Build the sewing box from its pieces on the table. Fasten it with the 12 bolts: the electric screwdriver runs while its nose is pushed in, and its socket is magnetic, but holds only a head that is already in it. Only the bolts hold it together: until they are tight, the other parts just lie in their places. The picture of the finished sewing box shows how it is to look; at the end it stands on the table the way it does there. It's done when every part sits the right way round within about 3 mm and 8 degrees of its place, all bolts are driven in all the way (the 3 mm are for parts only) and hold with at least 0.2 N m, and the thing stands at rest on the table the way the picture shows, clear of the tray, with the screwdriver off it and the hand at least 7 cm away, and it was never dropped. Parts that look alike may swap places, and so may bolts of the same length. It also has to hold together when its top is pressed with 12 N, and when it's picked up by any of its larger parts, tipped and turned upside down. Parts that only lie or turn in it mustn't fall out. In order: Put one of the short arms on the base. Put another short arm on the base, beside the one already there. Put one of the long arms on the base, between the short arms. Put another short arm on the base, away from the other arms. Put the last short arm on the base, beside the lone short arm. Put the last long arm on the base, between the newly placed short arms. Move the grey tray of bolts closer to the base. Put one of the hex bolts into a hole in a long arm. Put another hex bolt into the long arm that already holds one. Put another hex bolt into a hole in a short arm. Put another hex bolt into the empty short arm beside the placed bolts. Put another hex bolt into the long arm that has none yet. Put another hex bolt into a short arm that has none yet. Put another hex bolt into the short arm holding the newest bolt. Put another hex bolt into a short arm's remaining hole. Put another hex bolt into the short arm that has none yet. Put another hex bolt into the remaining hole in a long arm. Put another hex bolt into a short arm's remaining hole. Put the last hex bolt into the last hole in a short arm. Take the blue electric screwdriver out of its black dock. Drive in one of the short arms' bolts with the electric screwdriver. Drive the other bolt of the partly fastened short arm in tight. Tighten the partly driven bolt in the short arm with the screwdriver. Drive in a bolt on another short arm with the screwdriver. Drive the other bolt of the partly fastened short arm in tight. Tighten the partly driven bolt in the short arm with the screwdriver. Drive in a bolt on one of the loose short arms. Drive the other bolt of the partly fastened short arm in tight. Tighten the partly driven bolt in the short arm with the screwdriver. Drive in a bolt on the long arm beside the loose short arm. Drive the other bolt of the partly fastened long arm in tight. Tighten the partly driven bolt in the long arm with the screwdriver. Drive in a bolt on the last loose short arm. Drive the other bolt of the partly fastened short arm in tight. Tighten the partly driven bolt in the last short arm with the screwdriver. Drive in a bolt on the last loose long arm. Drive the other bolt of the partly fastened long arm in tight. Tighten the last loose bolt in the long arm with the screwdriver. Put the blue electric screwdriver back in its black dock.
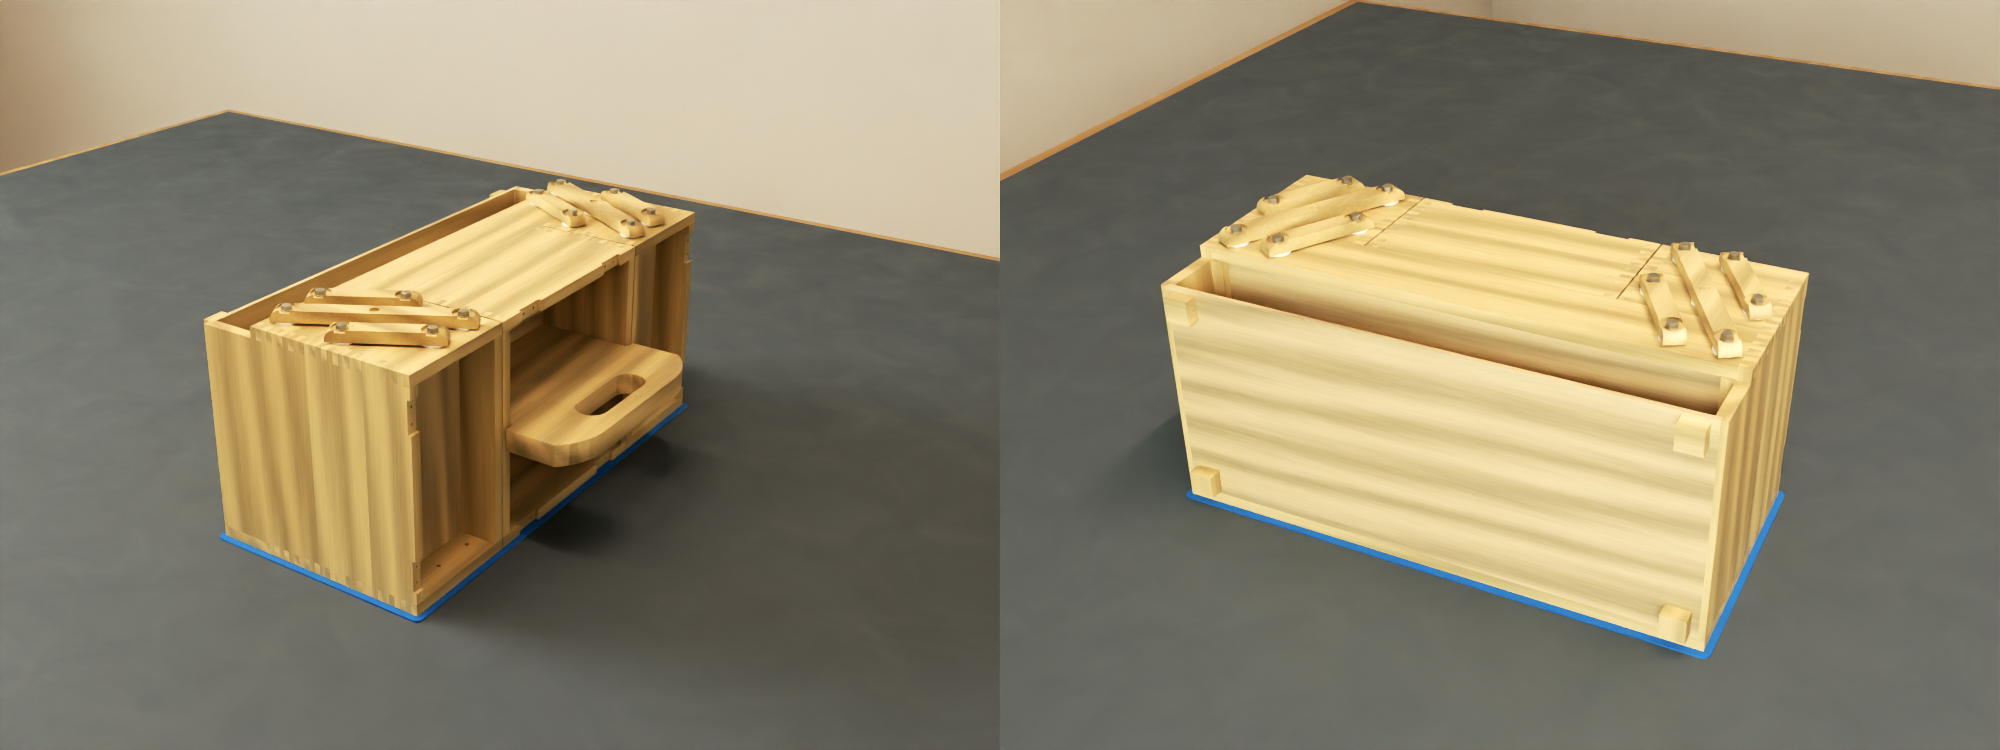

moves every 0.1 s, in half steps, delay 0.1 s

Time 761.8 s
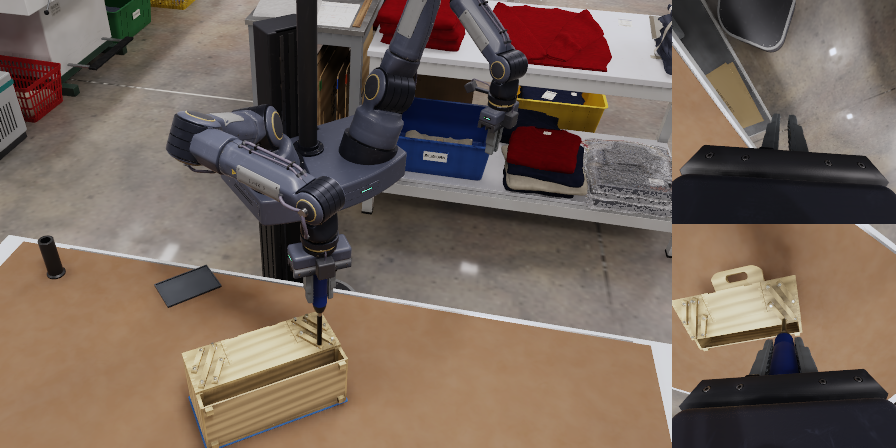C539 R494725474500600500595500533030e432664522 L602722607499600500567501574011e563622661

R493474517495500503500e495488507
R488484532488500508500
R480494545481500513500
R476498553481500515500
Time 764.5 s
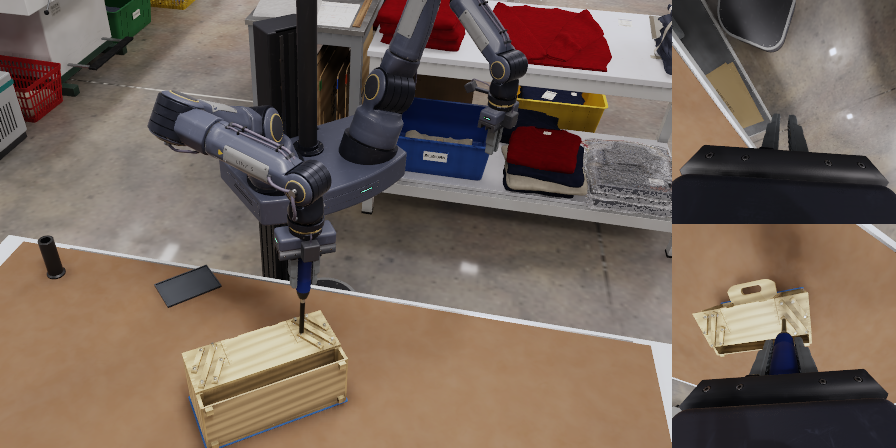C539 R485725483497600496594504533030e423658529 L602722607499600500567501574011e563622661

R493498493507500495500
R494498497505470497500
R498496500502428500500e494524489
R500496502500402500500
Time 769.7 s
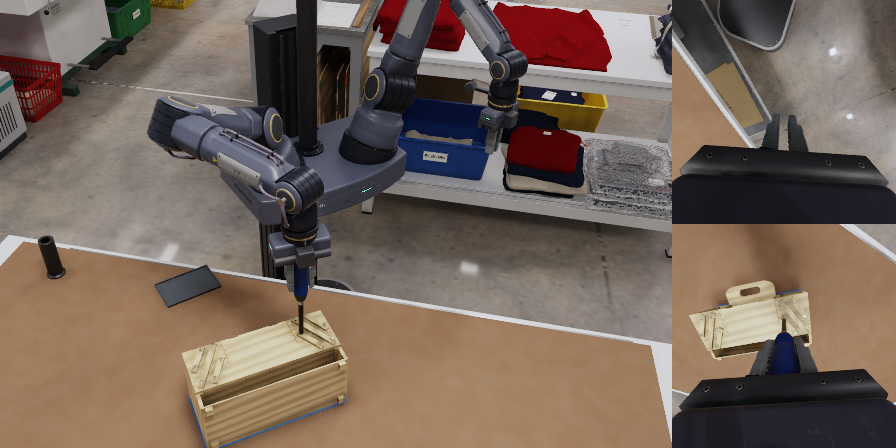C539 R485725481499600500595501533030e422660528 L602722607499600500567501574011e563622661

R495498503
R496500501
R496498499
R498498498
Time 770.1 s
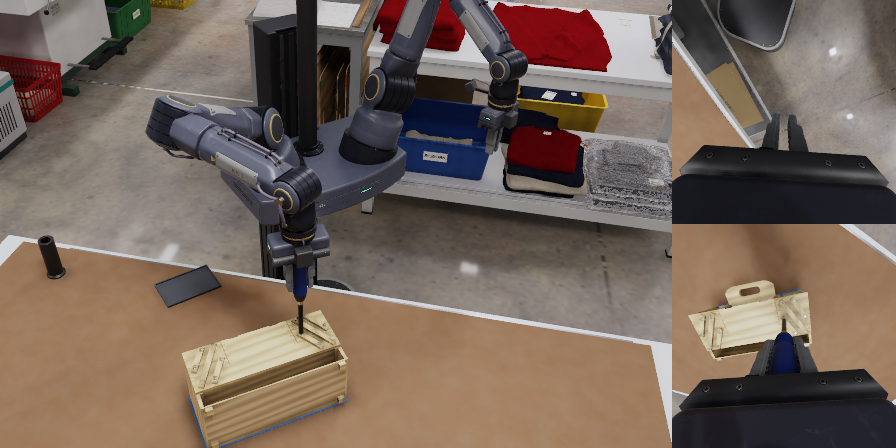C539 R484725481500600500595500533030e422660528 L602722607499600500567501574011e563622661

hold
hold
hold
hold
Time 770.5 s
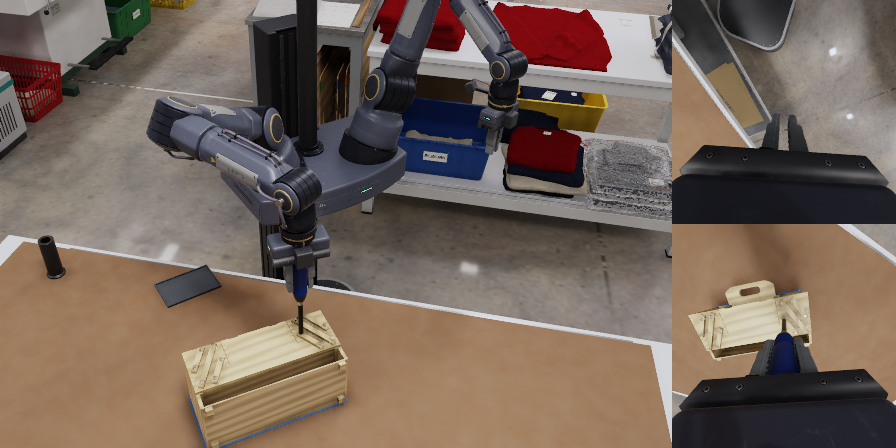C539 R484725481500600501595500533030e422660528 L602722607499600500567501574011e563622661

hold
R500498502
R501500504
hold
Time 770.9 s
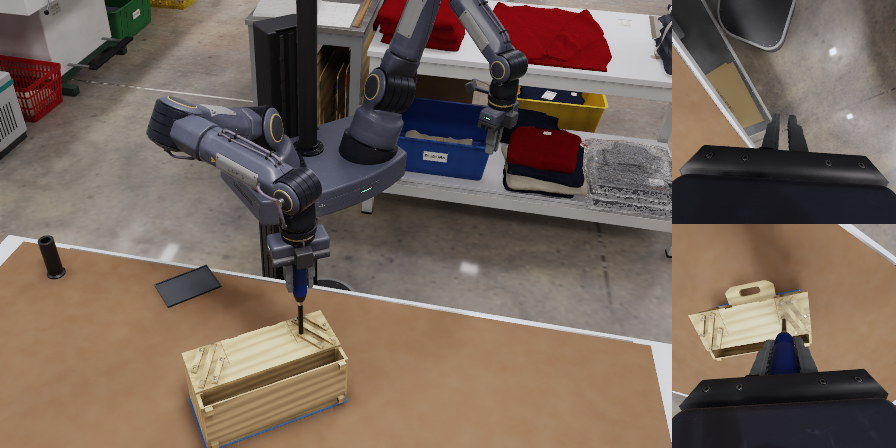C539 R484725481500600501595500532030e422660528 L602722607499600500567501574011e563622661

hold
hold
hold
R498498500
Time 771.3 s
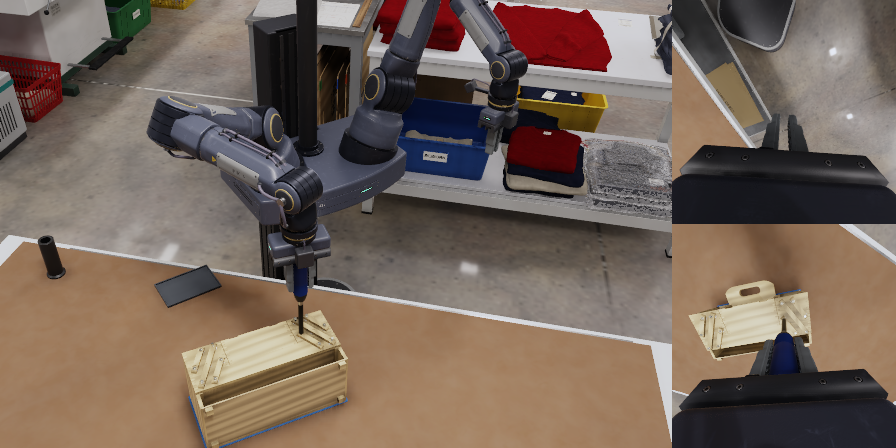C539 R484725481500600501595500533030e422660528 L602722607499600500567501574011e563622661

R500498500
hold
R502498500
hold
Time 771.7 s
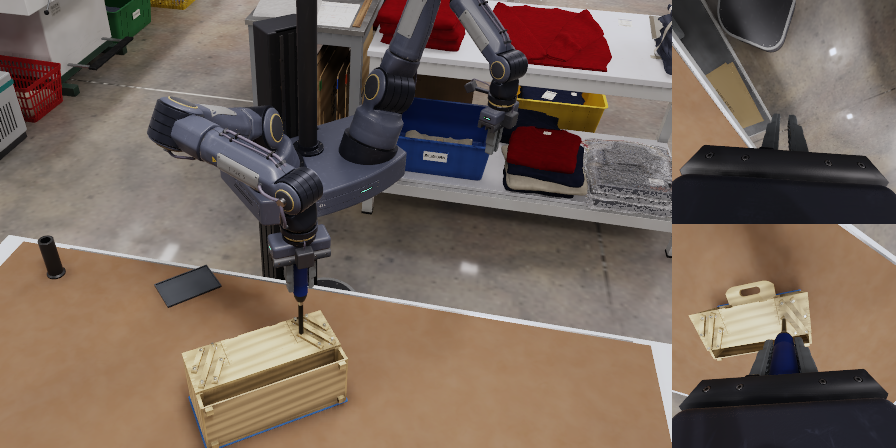C539 R485725481499600501595500533030e423660528 L602722607499600500567501574011e563622661

R502498502
R499500504
hold
R497498504
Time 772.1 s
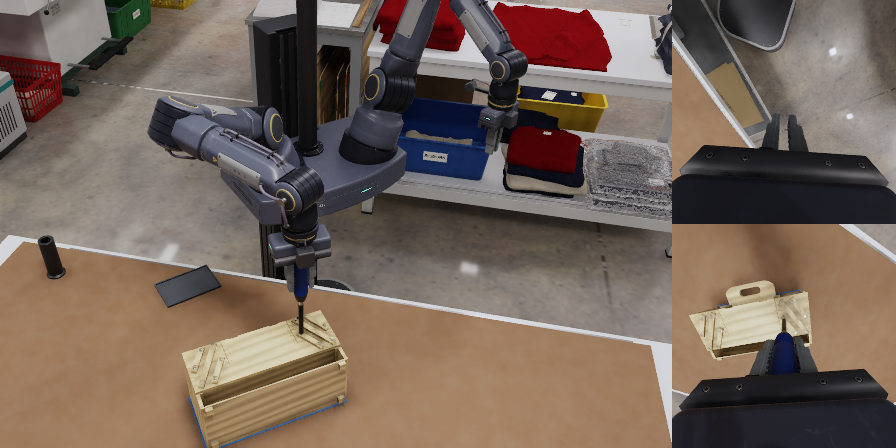C539 R485725481499600500595500532030e422660528 L602722607499600500567501574011e563622661

R496498501
hold
R498500500
R500500498
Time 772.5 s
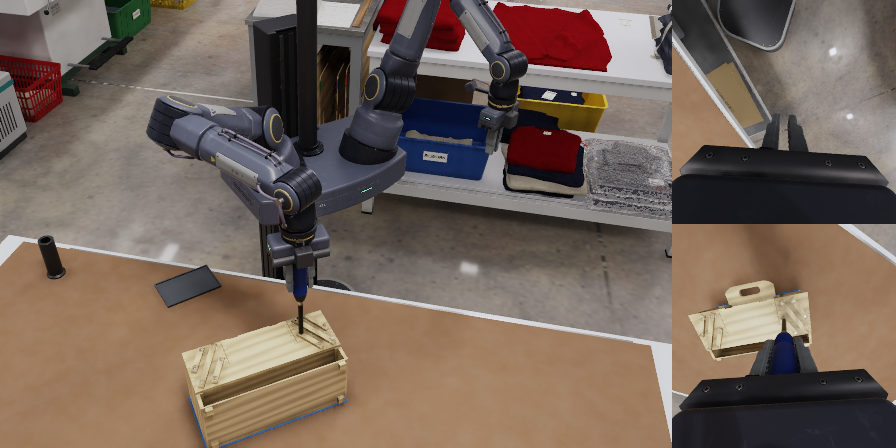C539 R484725481500600501595500533030e422660528 L602722607499600500567501574011e563622661

hold
R502500498
R504500503
R503500505
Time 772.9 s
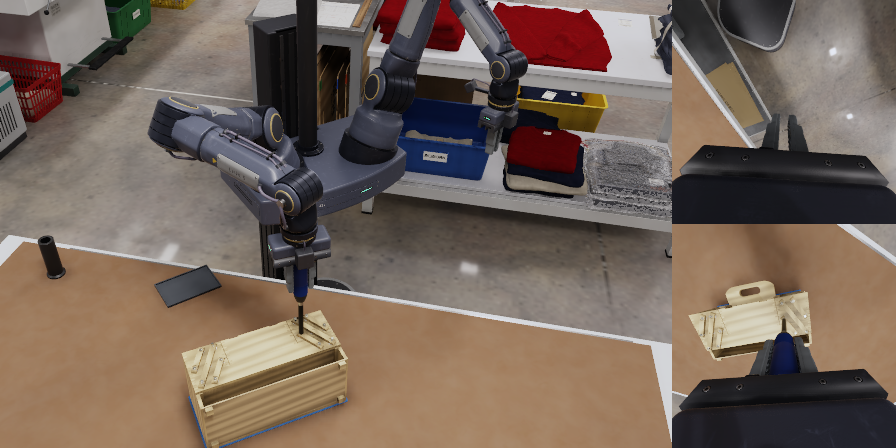C539 R485725481499600501595500532030e423660527 L602722607499600500567501574011e563622661

R501500506
R501500506e492506499
hold
R499500504
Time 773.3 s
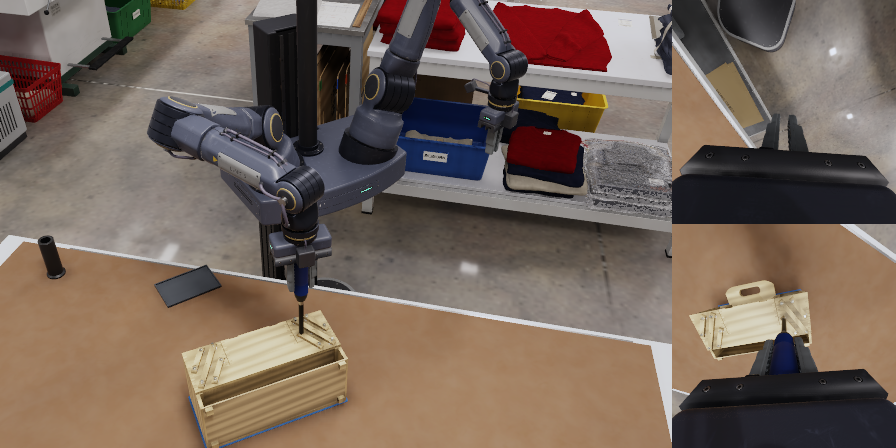C539 R485725481499600500595501532030e422660527 L602722607499600500567501574011e563621661

hold
hold
hold
R501498504
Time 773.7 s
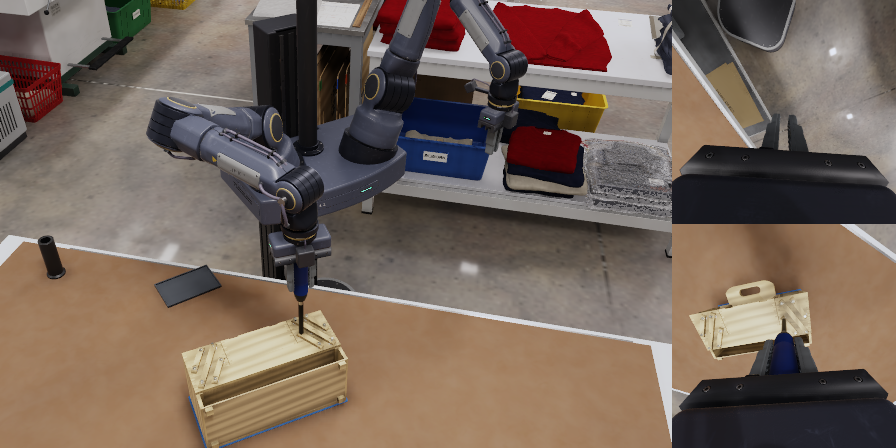C539 R485725481499600500595501533030e422660528 L602722607499600500567501574011e563621661

hold
hold
hold
hold
hold
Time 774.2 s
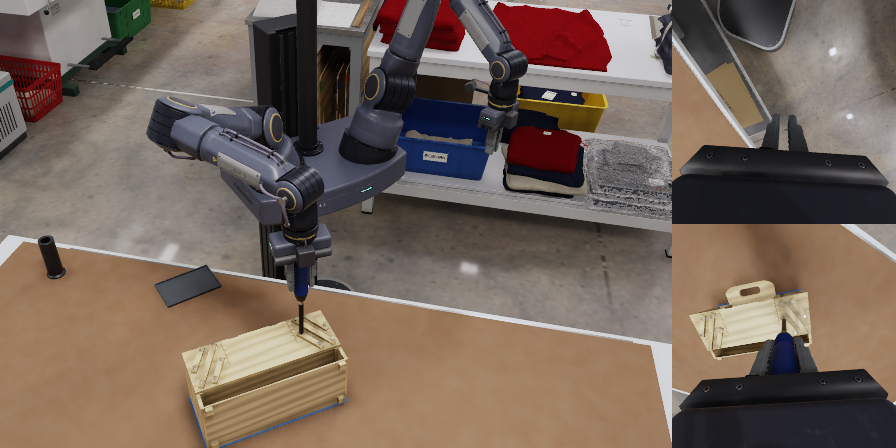C539 R485725481499600500595501533030e422660528 L602722607499600500567501574011e563621661

hold
R500498502
R498498500
R498500500
hold
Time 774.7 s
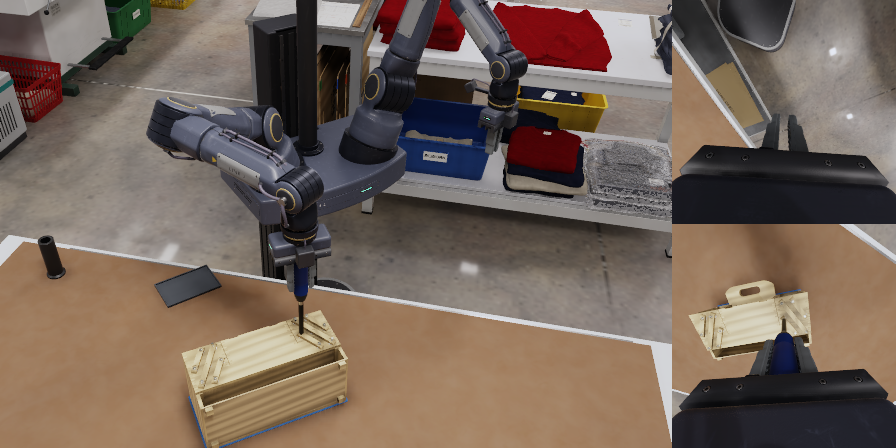C539 R485725481499600500595500533030e422661527 L602722607499600500567501574011e563621661

hold
R502498502
hold
R499498504
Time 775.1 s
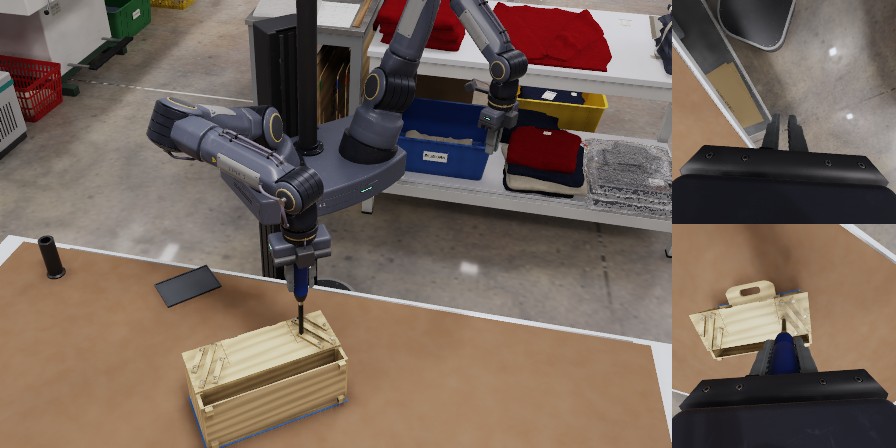C539 R485725481499600500595501533030e422661527 L602722607499600500567501574011e563621661

R497498504
hold
R498498500
R498498500
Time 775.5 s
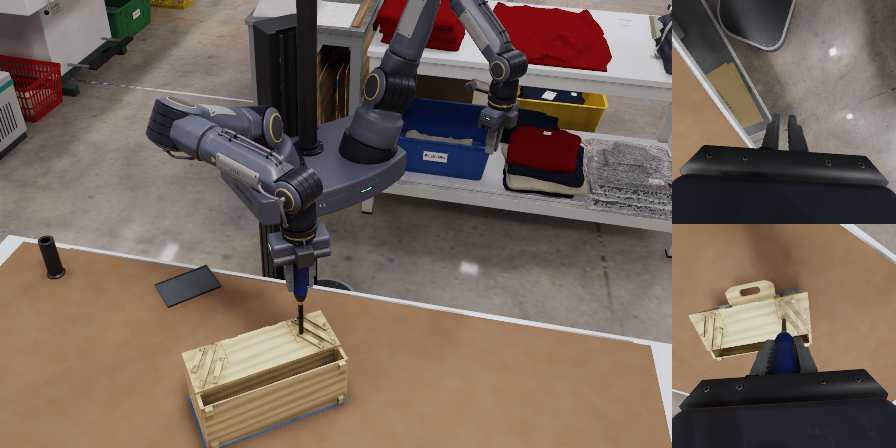C539 R484725481500600500595500533030e422661528 L602722607499600500567501574011e563621661

R498498500
R500498500
R502498500
R502498502
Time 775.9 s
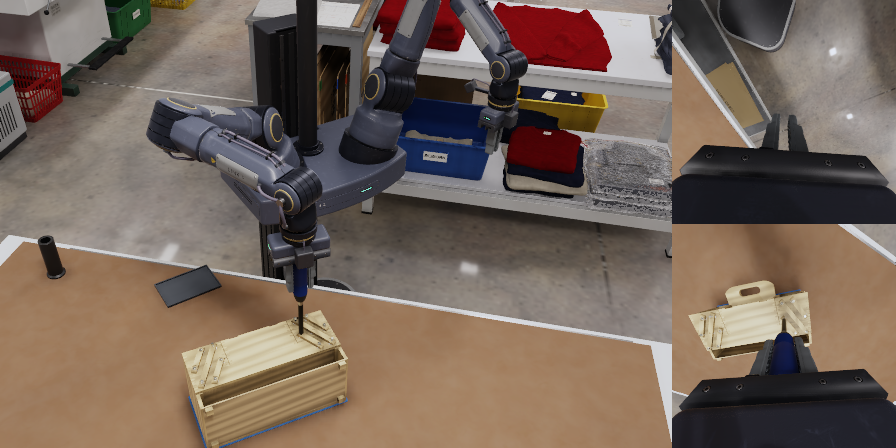C539 R485725481500600501595500533030e422661527 L602722607499600500567501574011e563621661

R501498504
R501500506
hold
R497500506
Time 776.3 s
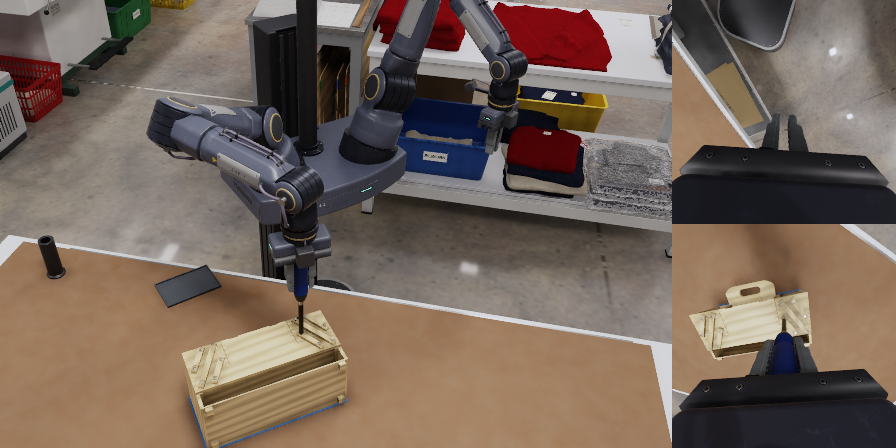C539 R485725481499600500595501533030e422660528 L602722607499600500567501574011e563621661

R495500503
R494500501
R496500499
R496498497
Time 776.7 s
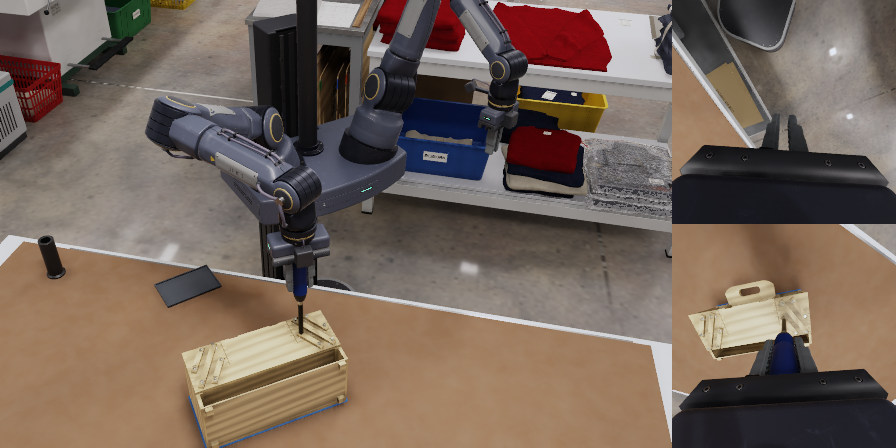C539 R484725481500600500595500533030e421660528 L602722607499600500567501574011e563621661

R498498498
hold
hold
hold
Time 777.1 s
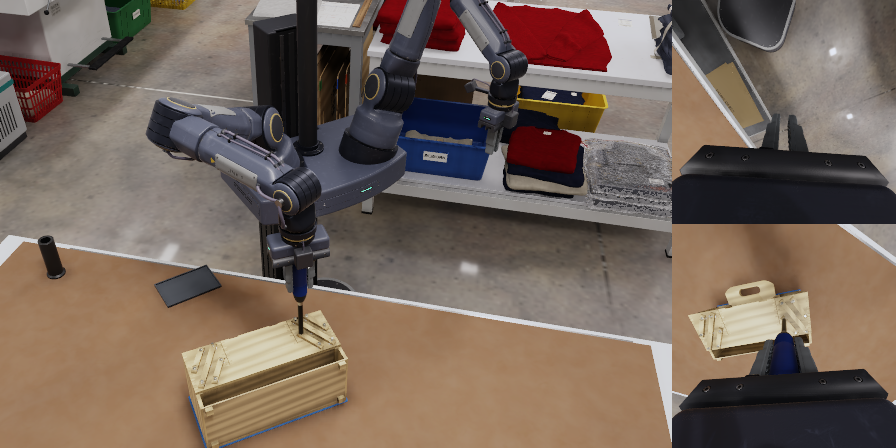C539 R484725481500600501595499533030e422661528 L602722607499600500567501574011e563621661

hold
hold
hold
hold
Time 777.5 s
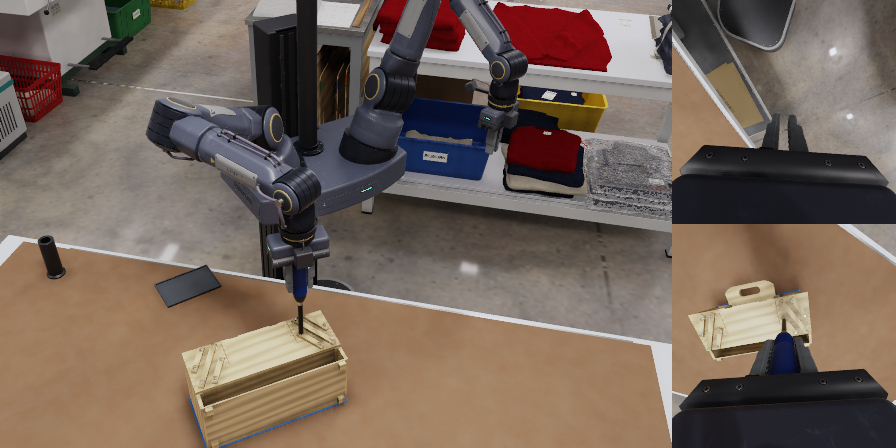C539 R484725481500600501595499533030e422661528 L602722607499600500567501574011e563621661

hold
hold
hold
hold
hold
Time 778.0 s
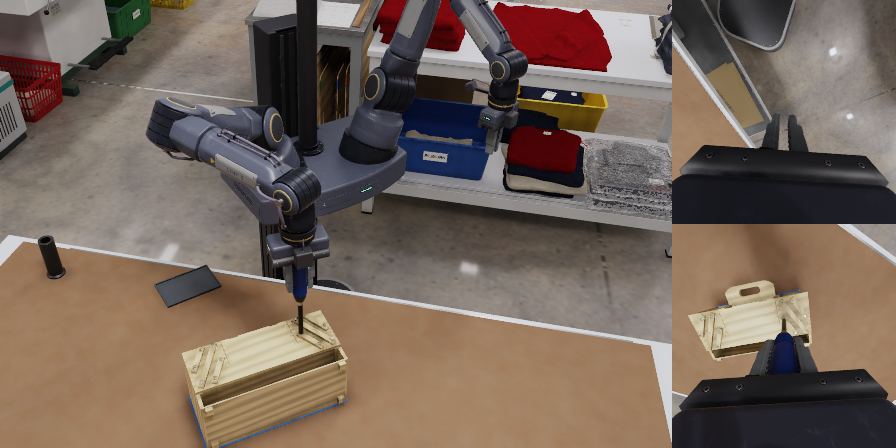C539 R484725481500600501595499533030e422661528 L602722607499600500567501574011e563621661

hold
hold
hold
R498500502
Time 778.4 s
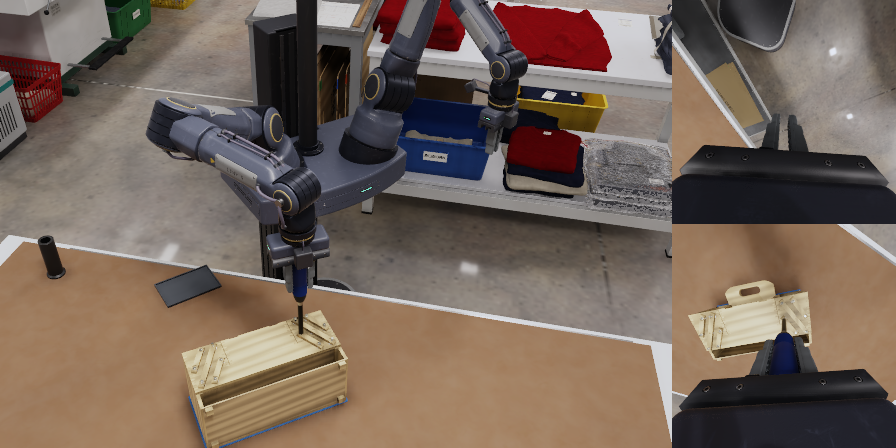C539 R484725481500600501595499533030e422661528 L602722607499600500567501574011e563621661

R500506502
R499510504
R502510502
R500510502
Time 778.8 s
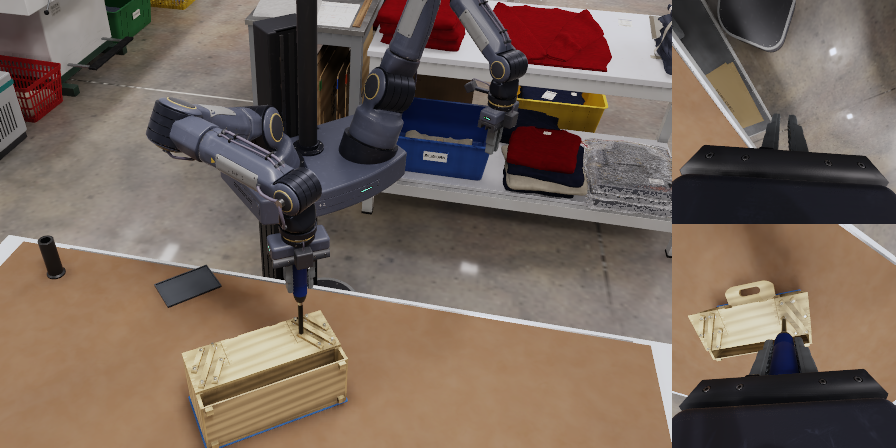C539 R484726481500600501595500532030e422661527 L602722607499600500567501574011e563621661

hold
hold
hold
hold
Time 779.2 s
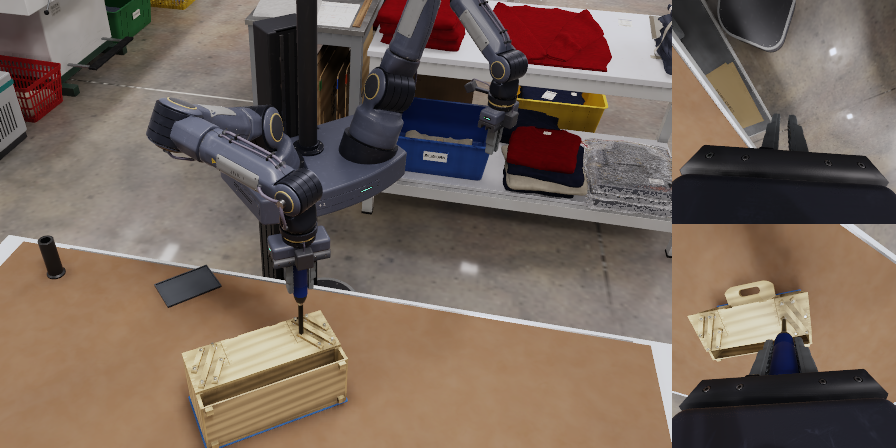C539 R484726481500600501595500532030e422661527 L602722607499600500567501574011e563621661

hold
hold
hold
R500508502
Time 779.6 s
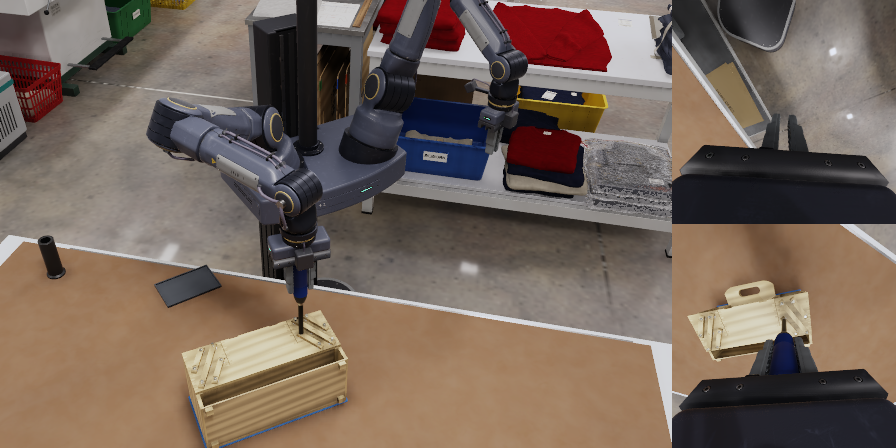C539 R484726481500600501595500532030e422661527 L602722607499600500567501574011e563621661

hold
R498508502
hold
hold
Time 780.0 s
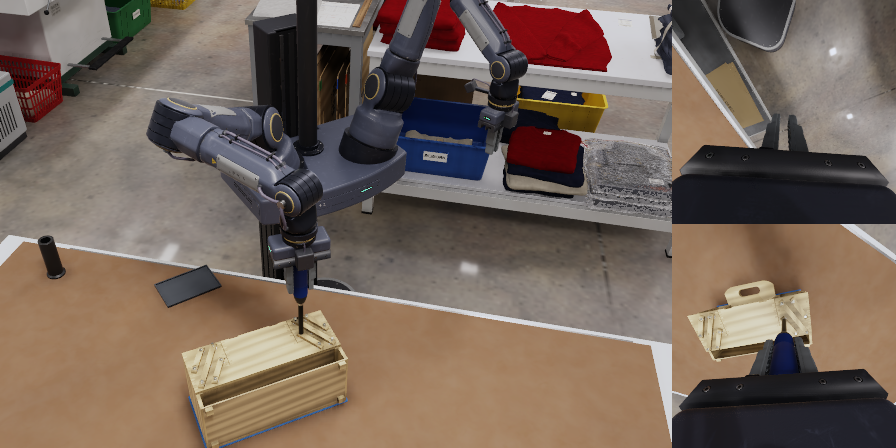C539 R484726481500600501595500532030e422661527 L602722607499600500567501574011e563621661

R500508502
hold
hold
hold
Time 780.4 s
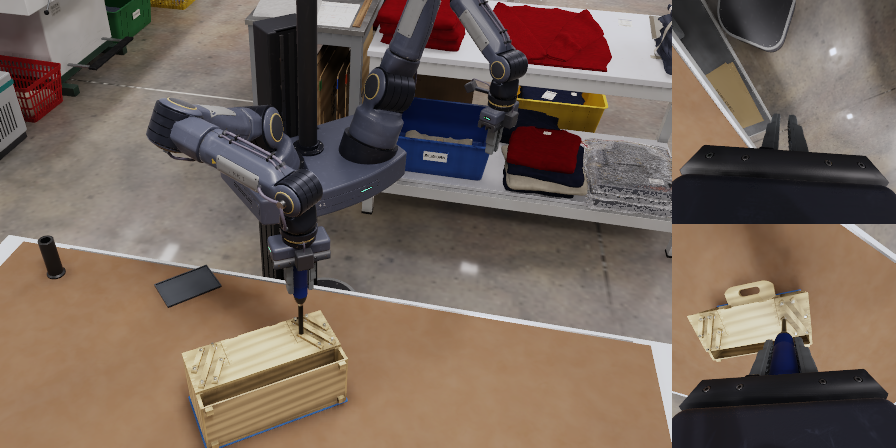C539 R484726481500600501595500532030e422661527 L602722607499600500567501574011e563621661

hold
hold
R500508502
hold
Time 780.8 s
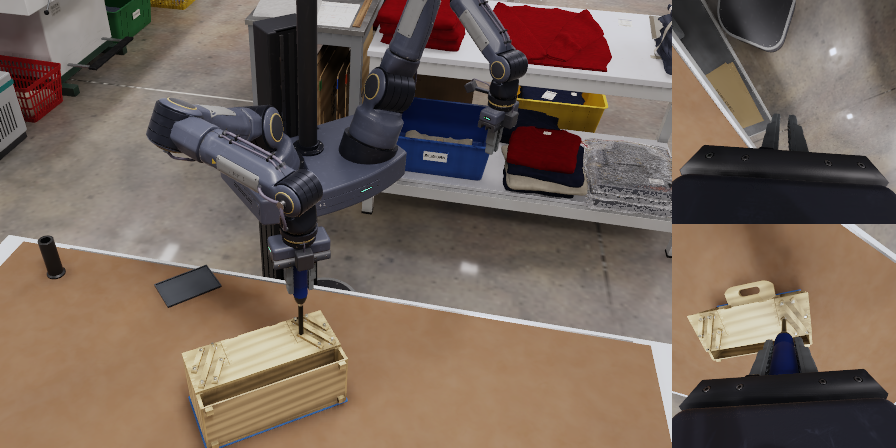C539 R484726481500600501595500532030e422661527 L602722607499600500567501574011e563621661

R500508502
hold
R500508502
hold
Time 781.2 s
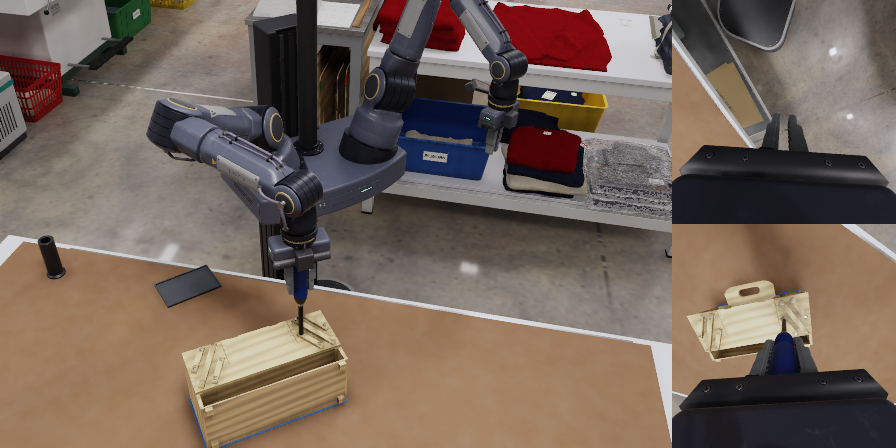C539 R484727481500600501595500532030e422661527 L602722607499600500567501574011e563621661

hold
R498508502
hold
R500508502
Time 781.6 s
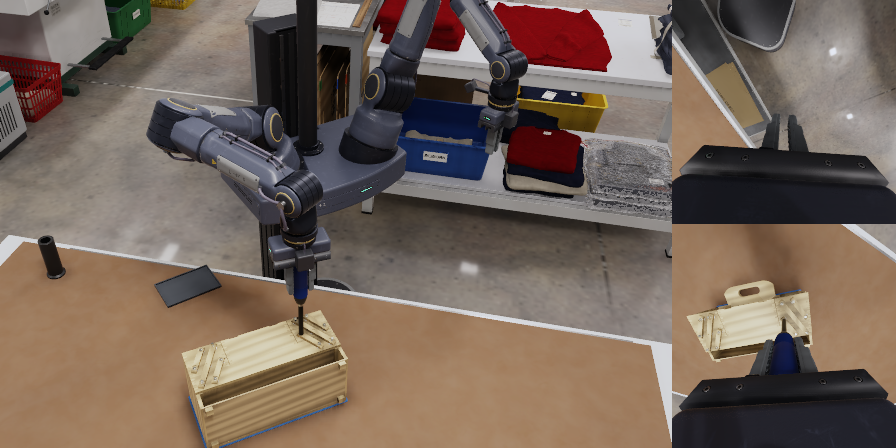C539 R484727481500600501595500532030e422661527 L602722607499600500567501574011e563621661

hold
R500508502
hold
R498510502
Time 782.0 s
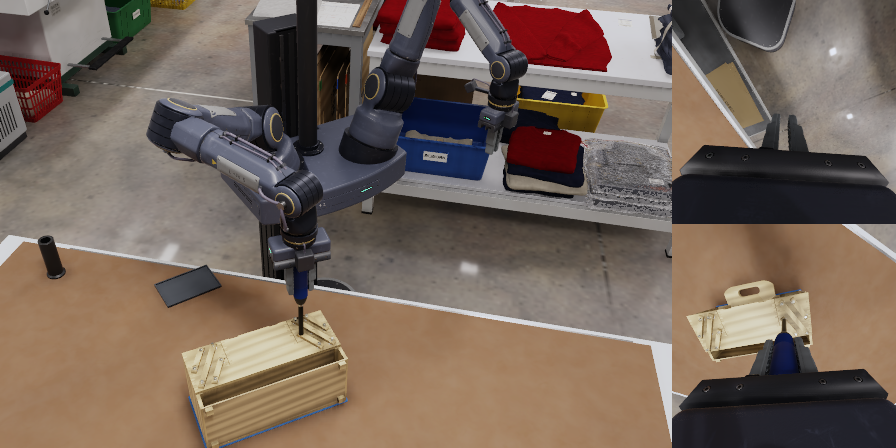C539 R485727481500600501595500532030e422661527 L602722607499600500567501574011e563621661

hold
hold
hold
hold
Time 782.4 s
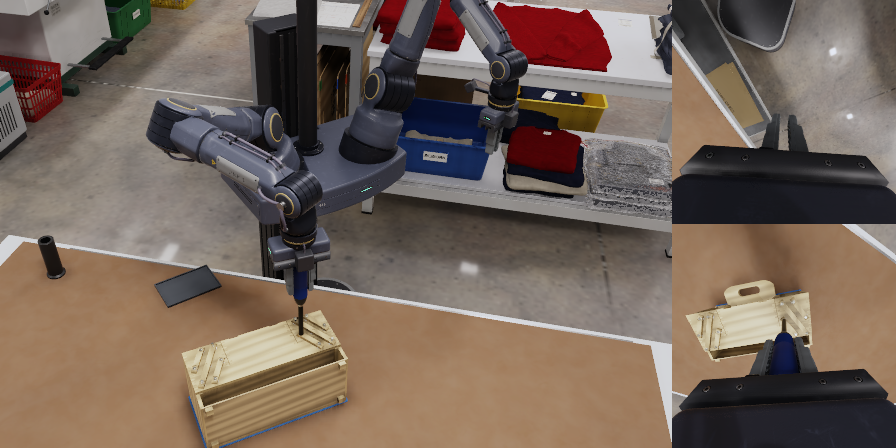C539 R484727481500600501595500533030e422661527 L602722607499600500567501574011e564621661

hold
hold
hold
hold
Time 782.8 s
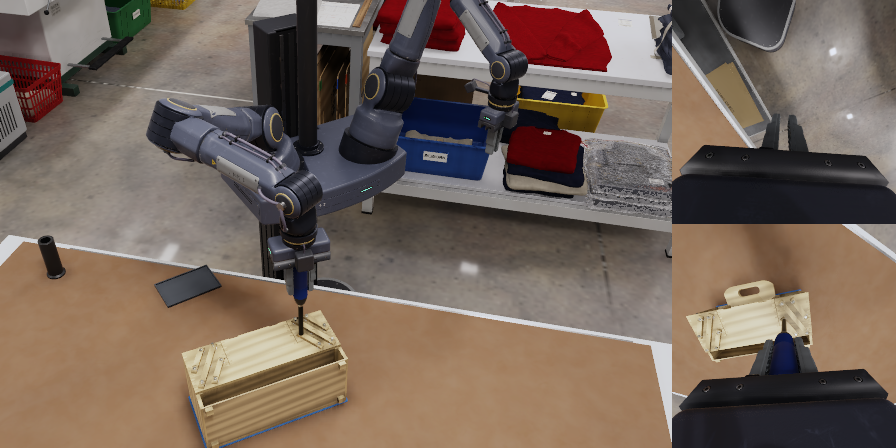C539 R484727481500600501595500533030e422661527 L602722607499600500567501574011e564621661

R500510502
hold
hold
hold
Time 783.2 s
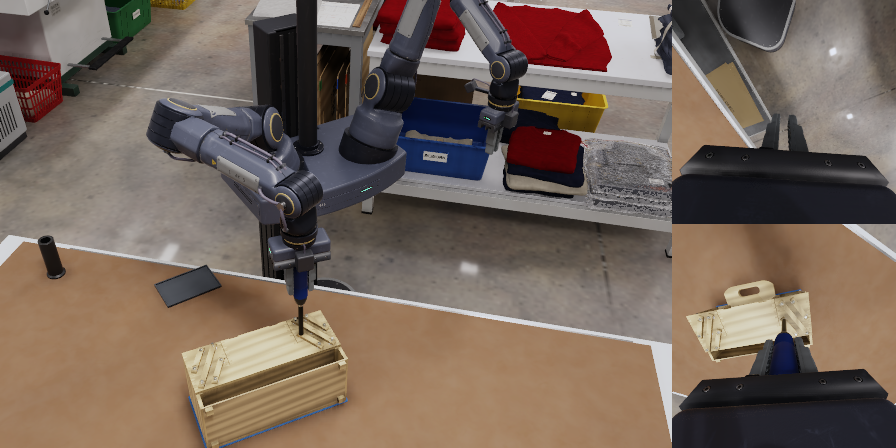C539 R485727481500600500595500532030e422661527 L602722607499600500567501574011e563621661

hold
hold
hold
R500508502
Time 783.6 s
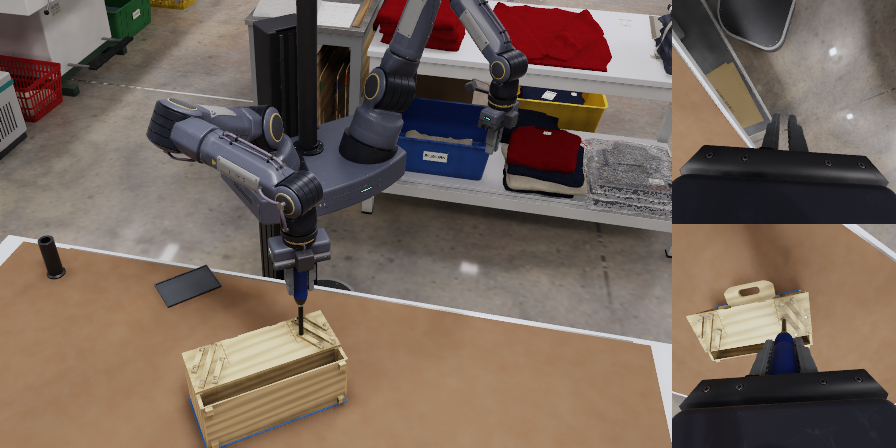C539 R485727481500600500595500532030e422661527 L602722607499600500567501574011e563621661

R500506502
R500502502
R500496502
R500490502
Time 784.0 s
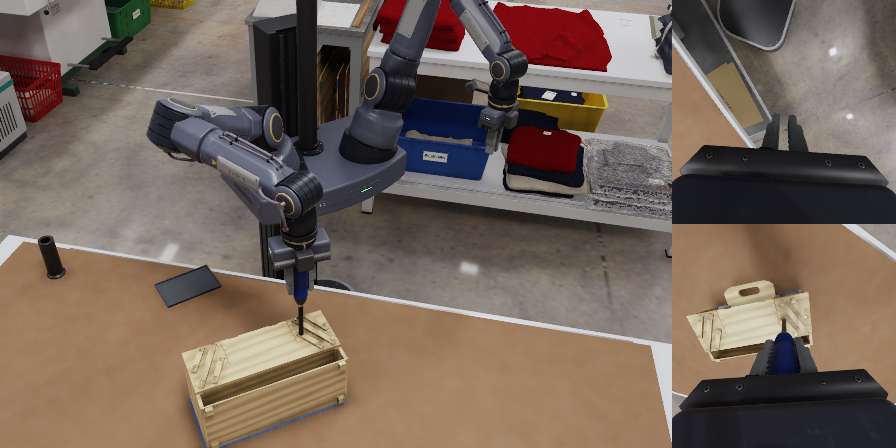C539 R485727481500600501595500532030e422661527 L602722607499600500567501574011e564621661

R500484500
R502474498e504498499
R509466496
R525476488
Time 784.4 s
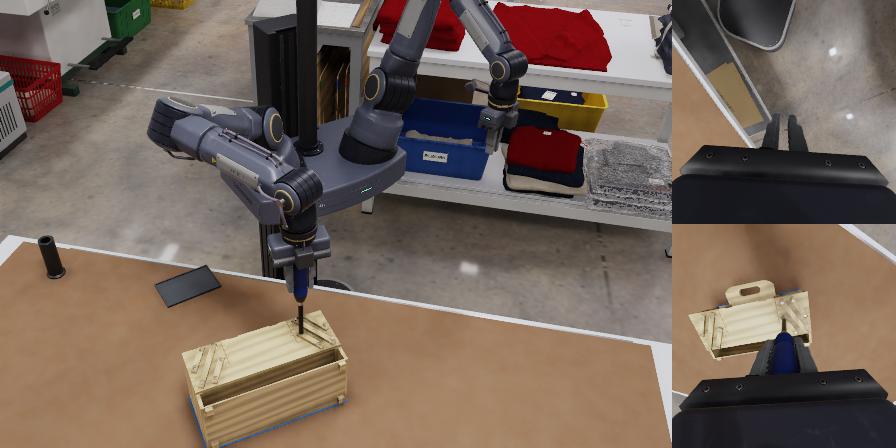C539 R485723480500600501595500532030e423660527 L602722607499600500567501574011e563621661

R539486477
R544496471
R535504476
R521508487
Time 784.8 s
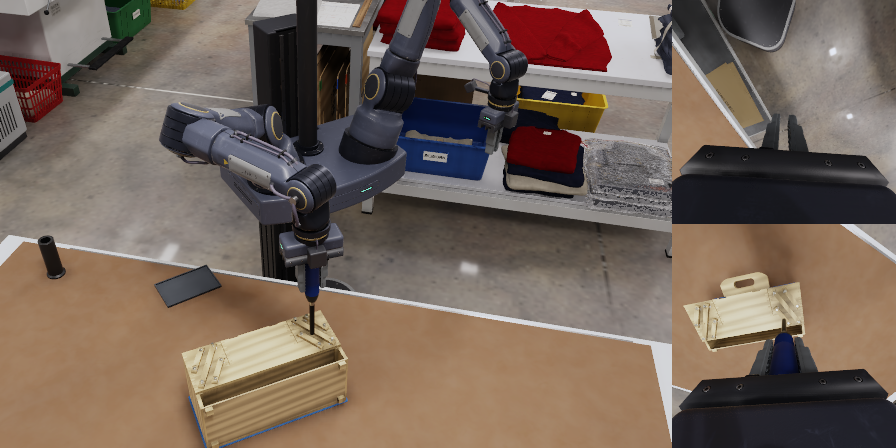C539 R492721475500600501595500533030e432663523 L602722607499600500567501574011e563621661

R509510498
R502508502
R500506502
hold
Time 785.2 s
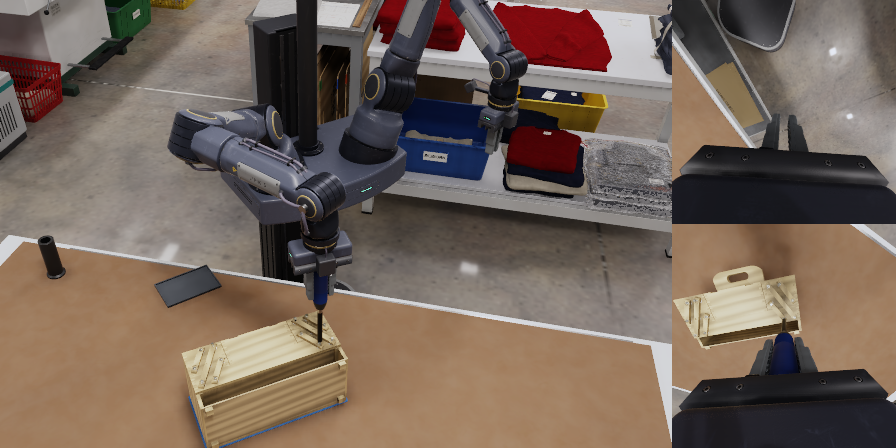C539 R494723474500600500595500533030e433664522 L602722607499600500567501574011e563621661

hold
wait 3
R499500504
R499506504
R499510504
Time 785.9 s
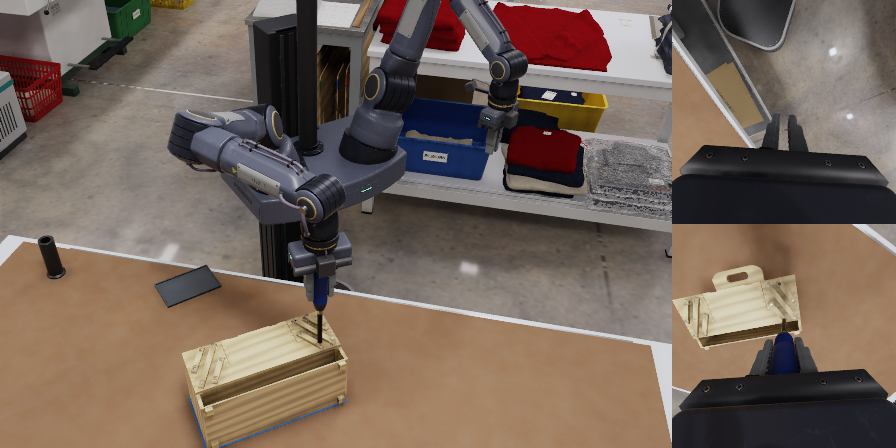C539 R494724474500600500595500533030e432664522 L602722607499600500567501574011e563621661

R498510502e499512496
R498510502
R498514502
R498514502
